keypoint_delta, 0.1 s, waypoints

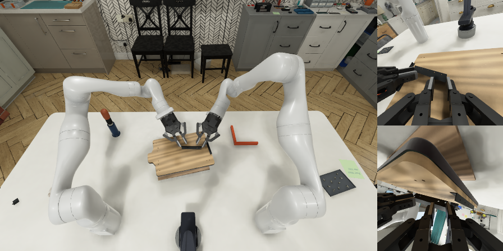R 64 703 474, -48 50 -72, 87 28 -40, 23. L -36 701 474, 50 49 -71, -86 28 -42, 23. Camera 1581, 0 77 63, 100 0 0

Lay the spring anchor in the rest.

R499506499502501499494499502 L502507499506498503498501499
